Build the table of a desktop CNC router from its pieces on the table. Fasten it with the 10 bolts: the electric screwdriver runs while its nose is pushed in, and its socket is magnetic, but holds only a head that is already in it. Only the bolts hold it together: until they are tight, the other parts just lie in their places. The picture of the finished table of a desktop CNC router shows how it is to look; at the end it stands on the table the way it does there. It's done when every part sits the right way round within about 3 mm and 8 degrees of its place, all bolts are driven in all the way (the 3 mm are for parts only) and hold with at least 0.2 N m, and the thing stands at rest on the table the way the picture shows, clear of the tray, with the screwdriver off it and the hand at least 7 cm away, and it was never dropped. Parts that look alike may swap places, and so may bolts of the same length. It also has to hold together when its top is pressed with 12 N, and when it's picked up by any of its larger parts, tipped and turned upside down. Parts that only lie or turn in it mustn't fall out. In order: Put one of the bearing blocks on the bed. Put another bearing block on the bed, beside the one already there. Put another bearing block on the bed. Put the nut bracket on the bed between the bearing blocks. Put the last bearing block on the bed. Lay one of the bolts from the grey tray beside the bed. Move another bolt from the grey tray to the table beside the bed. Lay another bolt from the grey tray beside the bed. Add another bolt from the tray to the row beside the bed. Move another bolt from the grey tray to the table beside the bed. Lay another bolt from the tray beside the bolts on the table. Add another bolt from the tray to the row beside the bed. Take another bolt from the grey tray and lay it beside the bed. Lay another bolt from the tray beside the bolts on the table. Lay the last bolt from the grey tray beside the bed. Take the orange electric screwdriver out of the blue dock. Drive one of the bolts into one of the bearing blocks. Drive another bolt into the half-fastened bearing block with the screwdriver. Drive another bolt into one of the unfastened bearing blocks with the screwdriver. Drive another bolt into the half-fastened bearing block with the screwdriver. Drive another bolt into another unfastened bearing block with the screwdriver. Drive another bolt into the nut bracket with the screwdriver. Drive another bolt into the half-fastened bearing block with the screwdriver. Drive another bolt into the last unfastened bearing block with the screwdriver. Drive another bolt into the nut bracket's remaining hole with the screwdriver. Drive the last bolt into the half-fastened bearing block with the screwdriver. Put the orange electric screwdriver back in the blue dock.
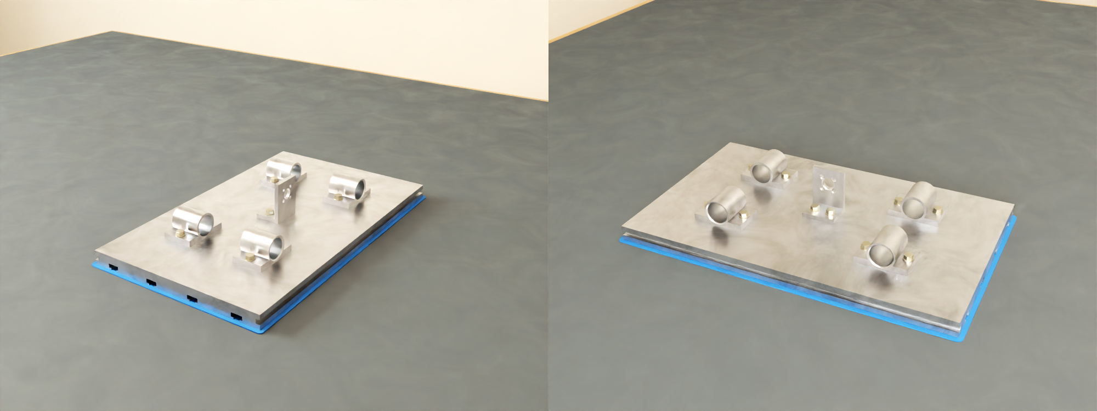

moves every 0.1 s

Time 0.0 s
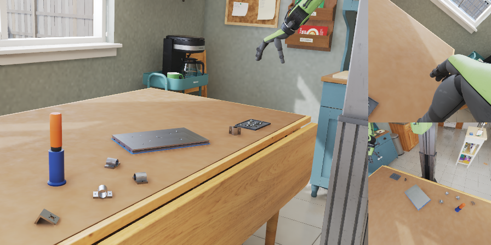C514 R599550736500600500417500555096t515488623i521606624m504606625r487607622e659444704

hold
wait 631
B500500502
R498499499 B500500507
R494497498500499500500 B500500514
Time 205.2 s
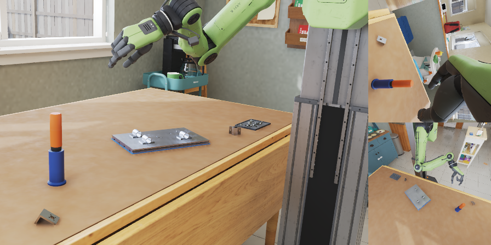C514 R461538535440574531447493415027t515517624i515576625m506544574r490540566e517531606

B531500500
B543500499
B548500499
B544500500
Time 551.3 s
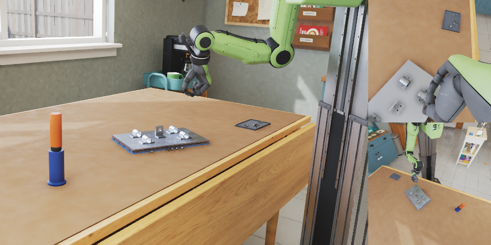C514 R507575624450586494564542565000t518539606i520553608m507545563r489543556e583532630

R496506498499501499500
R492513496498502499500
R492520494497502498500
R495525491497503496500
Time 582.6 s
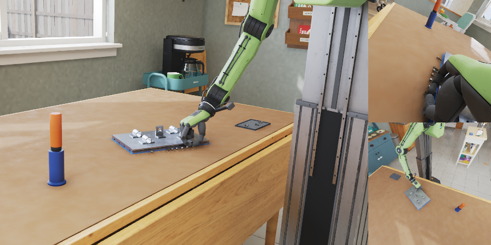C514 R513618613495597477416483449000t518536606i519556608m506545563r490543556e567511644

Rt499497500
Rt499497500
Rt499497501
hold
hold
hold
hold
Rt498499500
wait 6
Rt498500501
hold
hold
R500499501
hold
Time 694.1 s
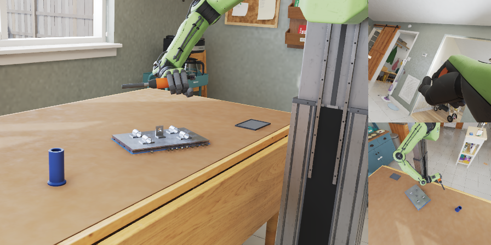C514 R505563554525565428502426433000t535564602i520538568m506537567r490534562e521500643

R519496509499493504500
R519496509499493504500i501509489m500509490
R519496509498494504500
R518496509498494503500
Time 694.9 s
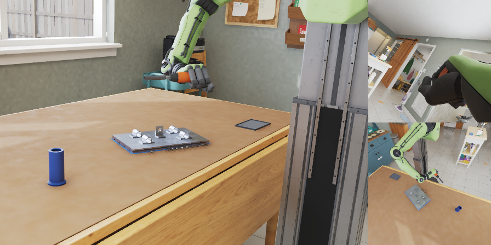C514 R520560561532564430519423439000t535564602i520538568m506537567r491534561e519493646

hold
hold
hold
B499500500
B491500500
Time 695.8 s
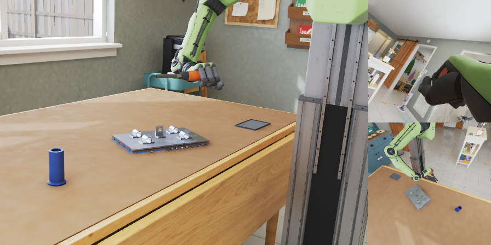C514 R529560575532563429519423439000t535564602i520538568m506537567r491534561e527493658

B440500500
B440500500
B445500500
B453500501
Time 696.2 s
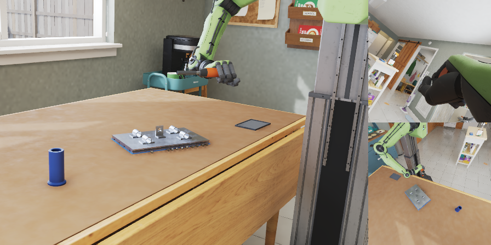C514 R542560594532563429519423440000t535564602i520538568m506537567r491534561e542493679

B464500501
Rm500510491 B477500500
Ri501509490
hold
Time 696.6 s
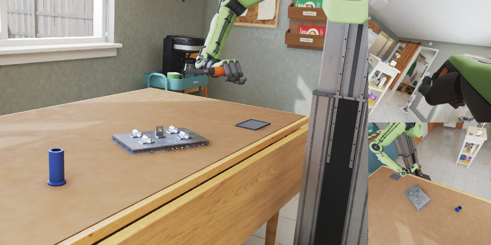C514 R548560603532563429519423440000t535564602i520538568m505537567r491534561e548493687

hold
hold
hold
hold
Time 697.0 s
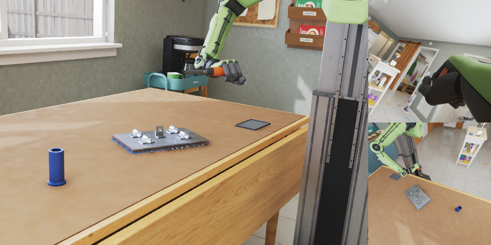C514 R548560602532563429519423440000t535564602i520538568m505537567r491534561e548493687

Ri501509489
hold
hold
hold
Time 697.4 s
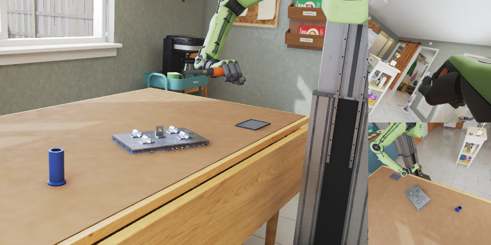C514 R548560602532563429519423440000t535564602i520538568m505537567r491534561e548493687

R501499501
R500500500
R500506499e500507500
R500515499e499516500
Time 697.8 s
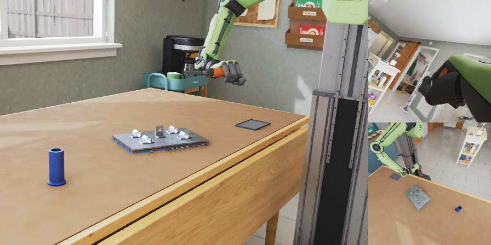C514 R548562602532563429519423439000t535564602i520538568m505537567r491534561e548493687

R500523500e499524500
R500527500m500509490e499528500
R500529499e499530500
R501527499e498530499
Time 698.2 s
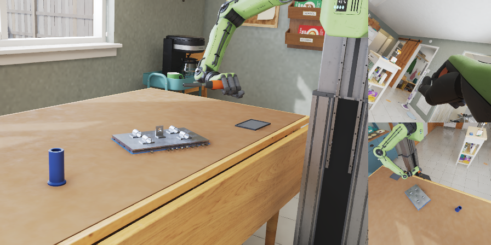C514 R548571602530564429519423439000t535564602i520538568m505537567r491534561e548503687

R501523499e497527499
R500517499e497520499
hold
hold
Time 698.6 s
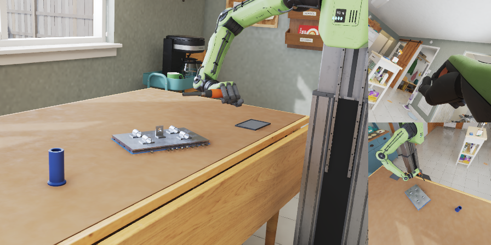C514 R548578602532563429519423440000t535564602i520538568m505537567r491534561e548511687

hold
hold
hold
hold
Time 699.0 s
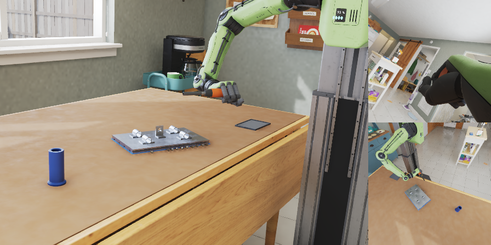C514 R548578602532563429519423440000t535564602i520538568m505537567r491534561e548511687

R500501500
R501506499e500507500
R501514499e500515500
R500522500e500523500
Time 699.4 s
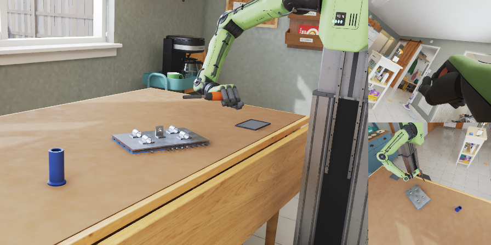C514 R548582602532563429519423439000t535564602i520538568m505537567r491534561e548514687

R499526500e499527500
R500529499e499530500
R501528499e499530499
R501524499e498527499
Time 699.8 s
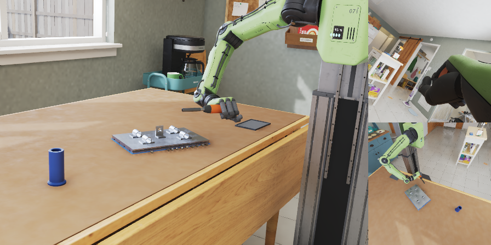C514 R548593602530564429519423439000t535564602i520538568m505537567r491534561e548524687

R500517499e497521499
R500509499m501509491
hold
hold
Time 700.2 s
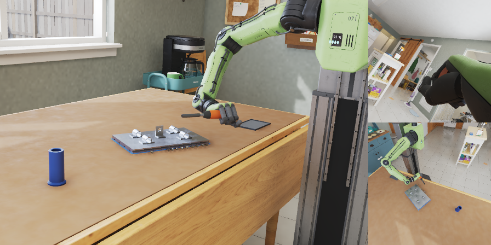C514 R548596602532563429519423439000t535564602i520538568m506537567r491534561e548529687

hold
hold
hold
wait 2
Rm500509491
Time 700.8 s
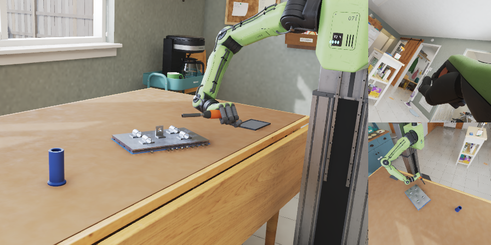C514 R548596602531563429519423439000t535564602i520538568m506537567r490534562e548529687

Rr499508493
Ri502509489
hold
hold
hold
hold
Ri501509489
hold
Rr500507492
hold
hold
Rm500509491
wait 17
B494500500
B481500500
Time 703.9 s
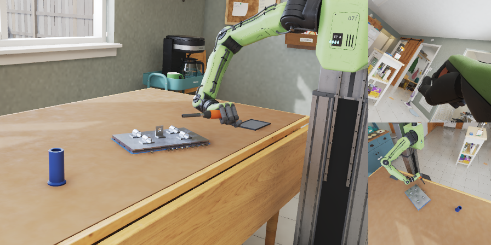C514 R548596602531563429519423439000t535564602i520538568m505537567r490534562e548529688

B465500500
B452500500
Ri501509489 B445500500
B445500500
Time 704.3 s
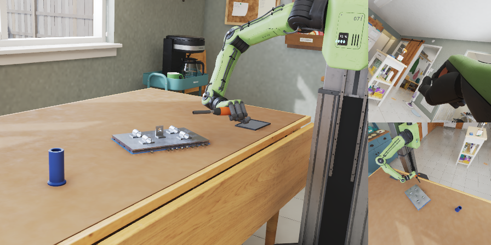C514 R557596616532563429519423439000t535564602i520538568m505537567r490534562e559529703

B449500500
Rm500509490 B458500500
B471500500
B486500500
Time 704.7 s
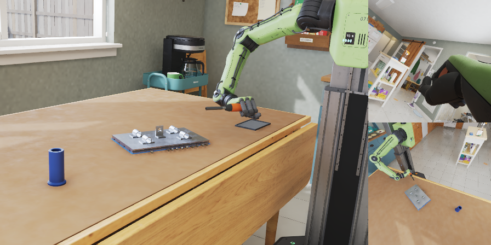C514 R570596634531563429519423440000t535564602i520538568m505537567r490534561e569529718

R498501497
hold
hold
hold
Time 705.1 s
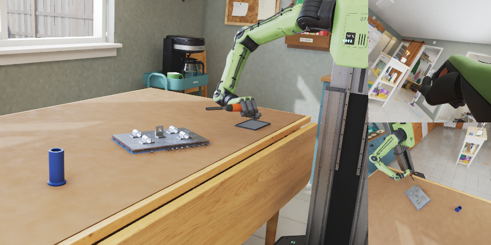C514 R569596633531563429519423439000t535564602i520538568m505537567r490534561e570529719

hold
hold
hold
hold
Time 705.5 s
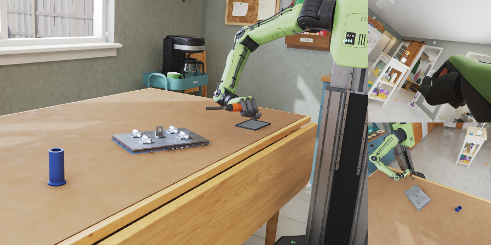C514 R570596634531563429519423439000t535564602i520538568m505537567r490534561e570529719

hold
R500499500
hold
hold
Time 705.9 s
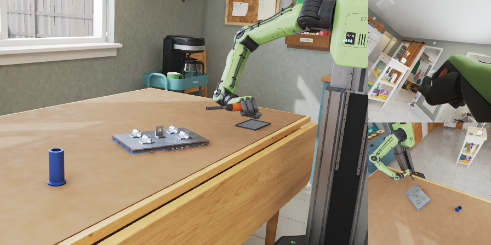C514 R569596634532563429519423440000t535564602i520538568m505537567r490534561e569529719

R501500499500501501500m500509491
R503501497499503501500
R505502494497505501500
R504504490496508501500
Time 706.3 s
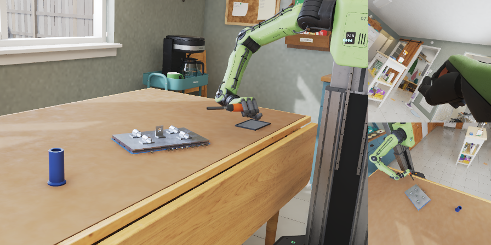C514 R570596633529562428518422440000t535564602i520538568m505537567r490534561e572531720

R501505485496510502500
R496507478497513502500
R490508473498515502500
R483509468499516502500
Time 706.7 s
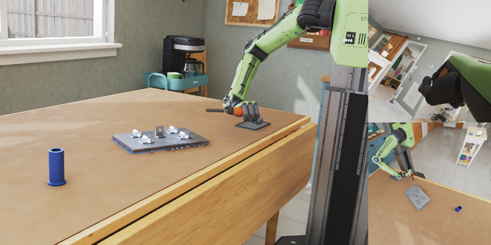C514 R568599624514558420508419442000t535564602i520538568m505537567r490534561e582541720

R478509463500517501500
R474508460501518499500
R472506460502518498500
R470504461503518497500m501509491
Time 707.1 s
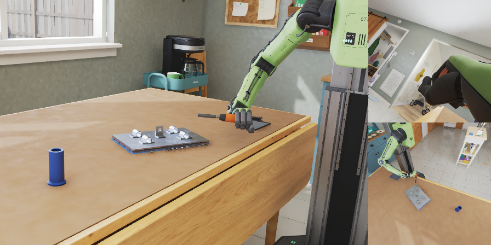C514 R557602607494558419491419442000t535564602i520538568m505537567r490534561e589555713

R469504463503518495500
R467502463503517494500
R466501463503516493500
R467500465503516492500
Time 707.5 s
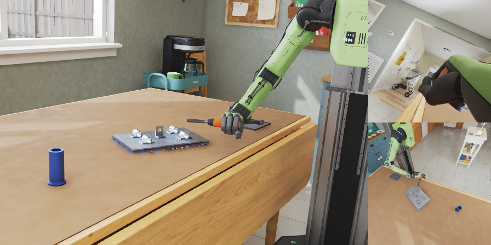C514 R543603591480563425470423444000t535564602i520538568m506537567r491534561e593567700

R468500467503515491500
R470500468503514490500
R472500469503514489500
R476500471502513489500m500509491
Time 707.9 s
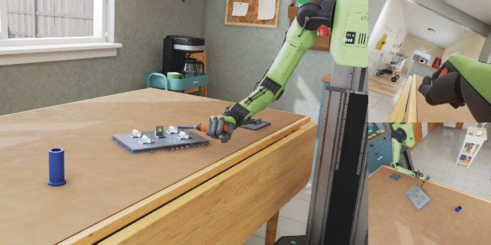C514 R531603578475569432447431450000t535564602i520538568m506537567r491534561e592575684

R479501473502511489500
R483504475502510489500
R487506477502509490500
R491508480502507491500
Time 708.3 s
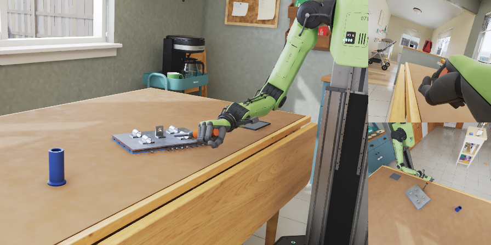C514 R524605568477574437431442457000t535564602i520538568m506537567r491534561e592579669

R494509482502506492500
R496510485502504493500
R498510489502503494500
R499506494501502497500
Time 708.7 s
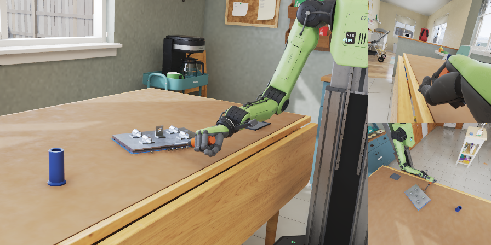C514 R523611560482578440421453461000t535564602i520538568m506537567r491534561e592581659

hold
R500499500501500500500
Rm499509491
hold
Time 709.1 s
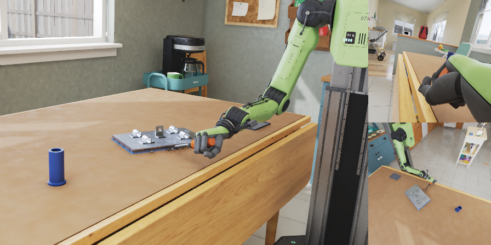C514 R523611559483579441420454462000t535564602i520538568m505537567r491534561e592581658

hold
hold
R500499501i502508489
hold
Rm501509490
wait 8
R499499501499500501500
R498500502498500501500r500508493
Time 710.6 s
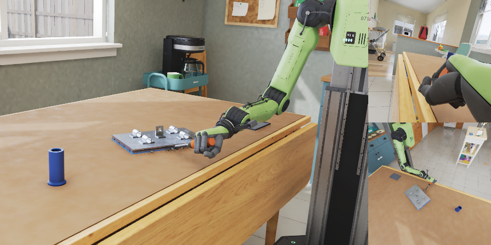C514 R522611560483578440420453462000t535564602i520538568m506537567r491534561e592581658

R498502502499500501500m500509491
R499502502500500501500
R499502501500500501500i501509489
R500502500r499508493
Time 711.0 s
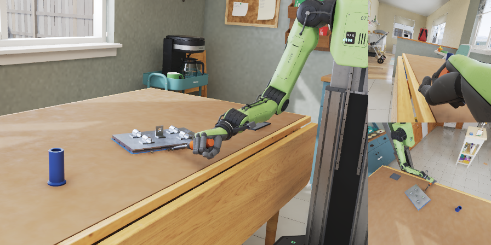C514 R522612560482577438421452463000t535564602i520538568m506537567r491534561e592580659

R499501500
R499501502
R499501502
R499501502
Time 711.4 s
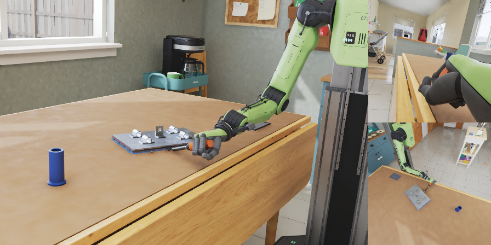C514 R521613561482577438421451463000t535564602i520538568m506537567r490534561e591580659

hold
R499499501
hold
hold
Rm499509490
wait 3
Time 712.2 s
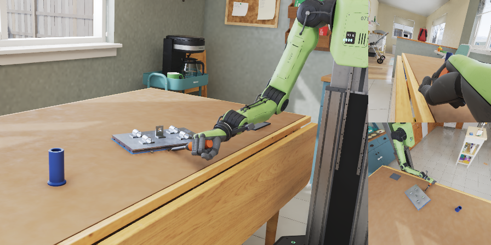C514 R521613561482577438421451463000t535564602i520538568m505537567r490534561e591580659

hold
Rm500509490
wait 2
R500500500m501509491
R501501500
hold
R500500501
hold
R499500501
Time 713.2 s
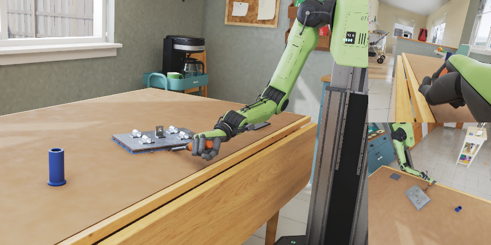C514 R521613561482577438421451463000t535564602i520538568m506537567r490534561e591580659

hold
hold
Rm500509490
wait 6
R500499501
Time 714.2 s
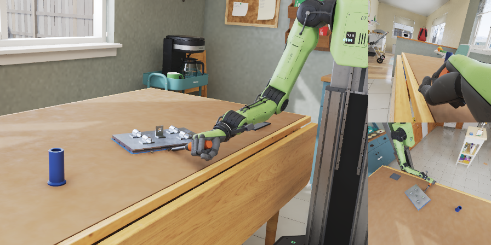C514 R520614561482577439421451463000t535564602i520538568m506537567r490534561e591580659

R497499504
R496500506
R497500505500500500500
R499501502501501499500r500508493
